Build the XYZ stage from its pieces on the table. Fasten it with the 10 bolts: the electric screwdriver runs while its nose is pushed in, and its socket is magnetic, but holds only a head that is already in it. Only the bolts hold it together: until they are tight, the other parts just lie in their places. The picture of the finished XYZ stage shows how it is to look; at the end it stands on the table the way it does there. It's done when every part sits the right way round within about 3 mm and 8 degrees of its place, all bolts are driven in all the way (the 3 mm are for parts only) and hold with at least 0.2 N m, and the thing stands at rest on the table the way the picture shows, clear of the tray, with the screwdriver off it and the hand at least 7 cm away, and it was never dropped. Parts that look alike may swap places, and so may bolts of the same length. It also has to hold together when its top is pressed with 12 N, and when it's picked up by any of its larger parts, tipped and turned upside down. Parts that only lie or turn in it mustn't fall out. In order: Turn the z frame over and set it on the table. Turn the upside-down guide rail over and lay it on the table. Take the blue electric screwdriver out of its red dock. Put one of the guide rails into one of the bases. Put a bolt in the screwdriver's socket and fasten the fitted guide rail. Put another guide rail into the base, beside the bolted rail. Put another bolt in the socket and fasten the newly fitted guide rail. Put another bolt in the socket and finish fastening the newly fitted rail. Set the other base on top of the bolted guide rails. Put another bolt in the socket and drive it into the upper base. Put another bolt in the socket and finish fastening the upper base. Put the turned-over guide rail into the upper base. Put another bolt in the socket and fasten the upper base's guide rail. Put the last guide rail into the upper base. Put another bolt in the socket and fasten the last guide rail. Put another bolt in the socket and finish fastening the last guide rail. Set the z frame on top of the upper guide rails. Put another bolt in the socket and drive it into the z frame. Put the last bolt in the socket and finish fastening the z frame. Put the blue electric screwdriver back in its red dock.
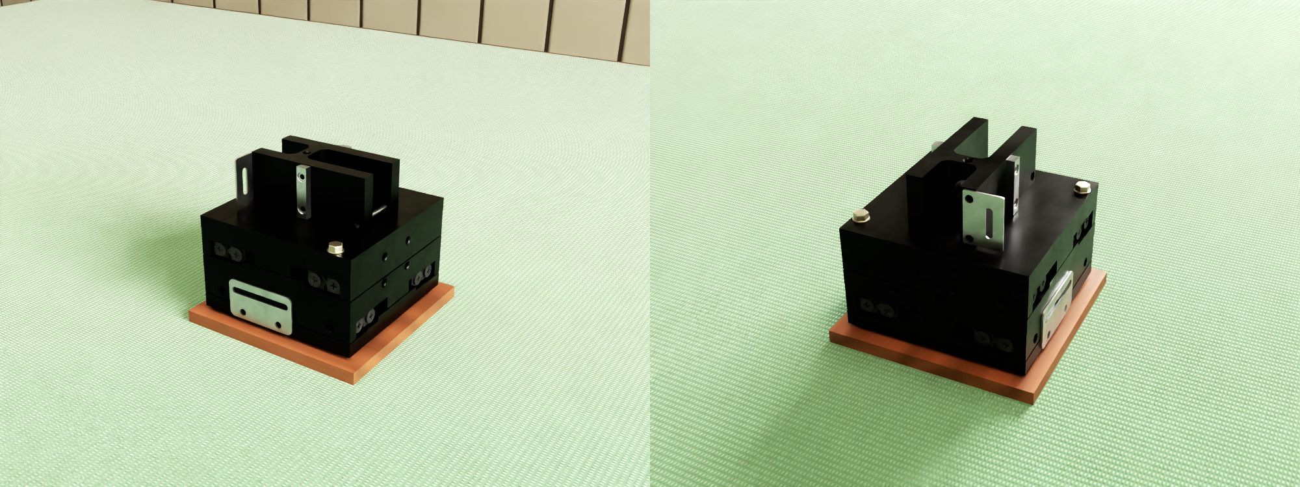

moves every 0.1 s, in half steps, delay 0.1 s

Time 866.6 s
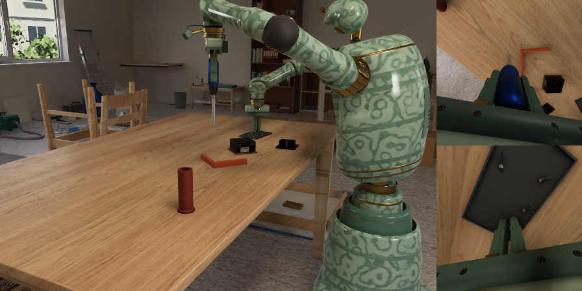C514 R545605727500600500401500487006e610520737 L494529572499600499492501600034e539494519

R505498490
R505498490
R506498492
R504498492
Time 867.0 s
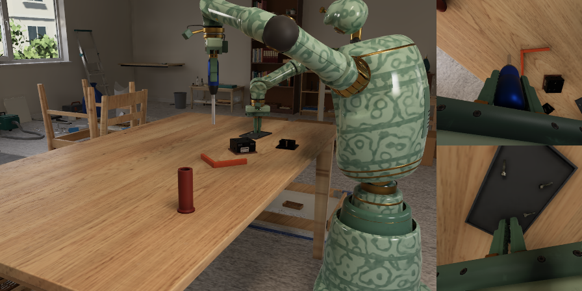C514 R546605725500600500401500487006e610520737 L494529572499600499492501600034e539494519

R502498495500500500504
hold
hold
R501500502
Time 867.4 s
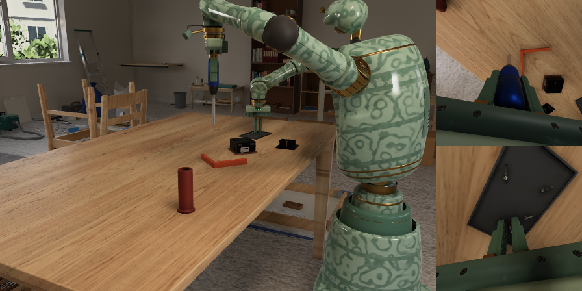C514 R546605724500600500401500486010e610520737 L494529572499600499492501600034e539494519

R500500506
R500500511
R500500511
R500498511
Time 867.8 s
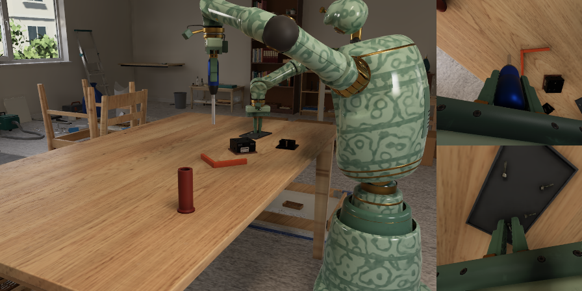C514 R546605725500600500401500487010e610520737 L494529572499600499492501600034e539494519

R498498513
R500500513
R501502508
hold
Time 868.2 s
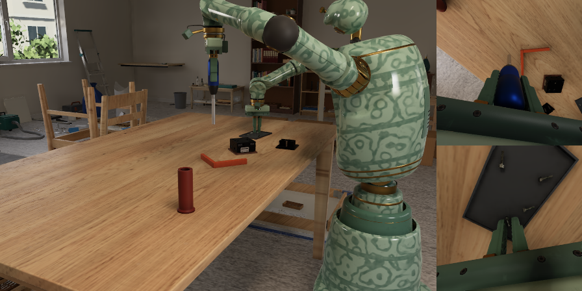C514 R545605727500600500401500486010e611520737 L494529572499600499492501600034e539494519

R501502502
hold
R501502502500500500497
hold
R503502501500500500497
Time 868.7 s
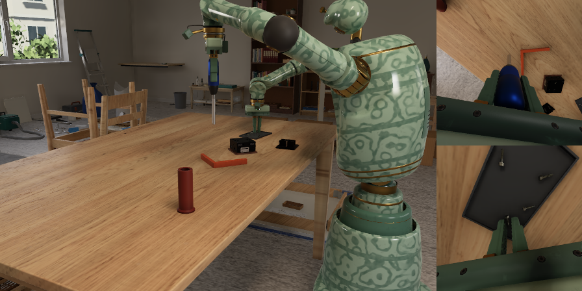C514 R545605728500600500401500486004e611520737 L494529572499600499492501600034e539494519

hold
hold
hold
hold
R502502499502500499505
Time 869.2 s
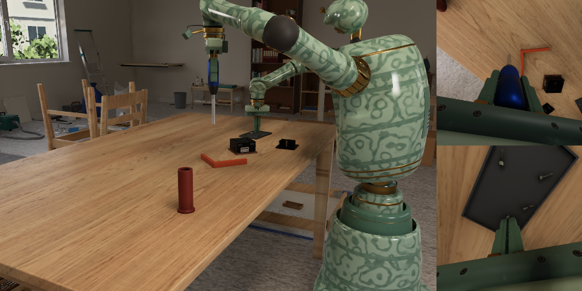C514 R545606728500600500401500486002e611520737 L494529572499600499492501600034e539494519

hold
hold
hold
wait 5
R502500499 L503498508502500499500
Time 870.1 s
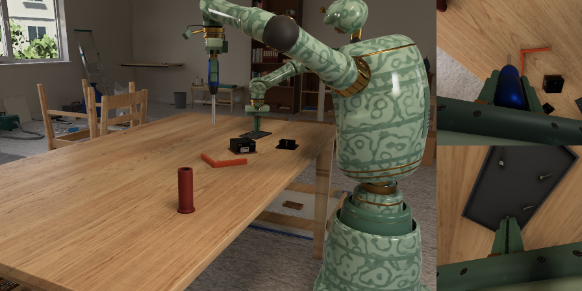C514 R545605728500600501401500486002e610520737 L494529572499600499492501600034e539494519

R502496499 L507502519503500497500
R502486499 L511508538506500492500
R503472497498502501500 L515512556509500488500
R500460487497506503500 L522516575514500485500
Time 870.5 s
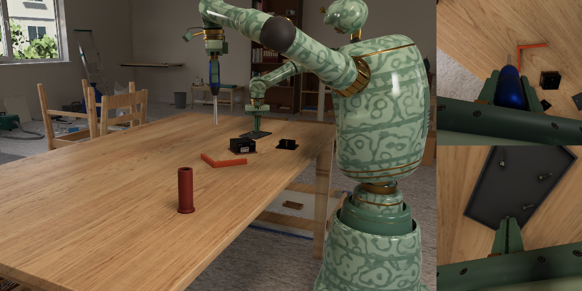C514 R545604728500600501401500486002e611520737 L496531578503600502492498600034e538494521

R495454474494510506500 L526518593517500483500
R492456454489518510500 L526520599517500481500
R488460434483526517500 L524520600516500479500
R487466415477534519500e520496510 L526518597518500479500
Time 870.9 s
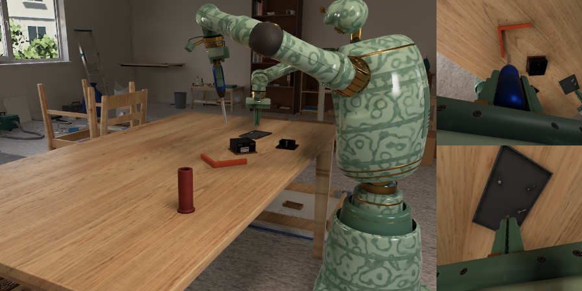C514 R544595721494600495400494497002e614516738 L500535597516598513491488599034e531497530

R486468401473538520500 L526518599519500481500
R486470399471538521500 L526516597519500481500
R486470399467538522500 L526514597519500481500
R486470399464538519500 L524514587517500481500
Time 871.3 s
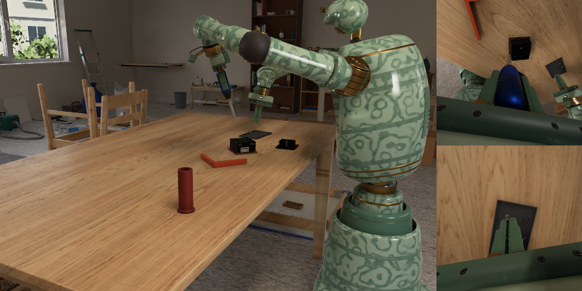C514 R541589701477595481405482525002e617516740 L505539617530592525489478597034e525502541

R485468397464536517500 L520516576514500485500
R484468393463534515500 L515512554511500490500
R484468393460534514500 L510506535508500493500
R484468395458534513500 L506500517
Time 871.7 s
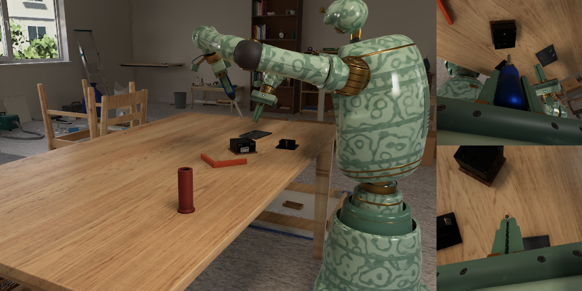C514 R538582680460585466418482554002e618521741 L509543631539586532487470595034e522508551

R486468399458532513500e480532490
R484476406462526511500
R481484416467520509500
R478500431477514506500
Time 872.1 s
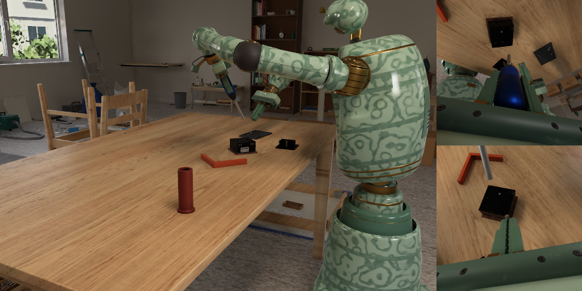C514 R534577660445571455432495573002e613527739 L509543633540585533486470594034e522509552

R476512449484508503500
R475522464
R476524474498502501500
R484518484 L502496499
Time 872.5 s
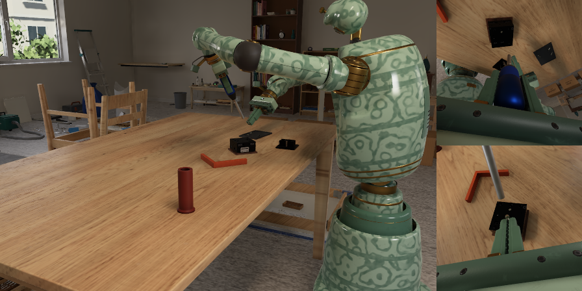C514 R529580650442565451436501577002e607536734 L509543633540586533486470594034e522509552

R490510491
R496504495
hold
hold
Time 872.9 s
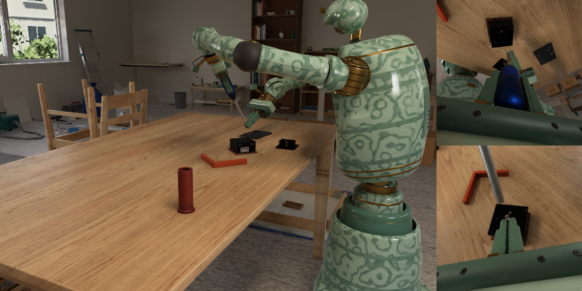C514 R527582648442565452437501577002e604538731 L509543633540586533486470594034e522509552

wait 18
R501496497
R499490496
R498484494
R495478493
R495476493
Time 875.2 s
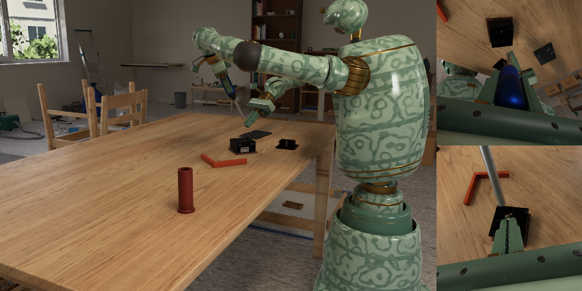C514 R526581648442565452437500577002e603537731 L509543633540586533486470594034e522509552

R494478494e492482496
R494480494
R495482493
R496486495
